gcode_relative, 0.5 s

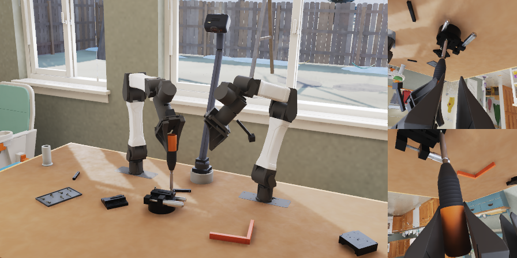R 292 3 235, 42 56 -71, -80 61 0, 36. L 259 149 257, 25 -60 -76, 92 39 -1, 24. Camera 1555 667 728, -87 -40 -28, -42 91 2

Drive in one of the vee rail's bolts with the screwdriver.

T1 G91 G1 X0.5 Y0.4 Z-1.6 A-0.2 B0.1 C0.0 S25.9
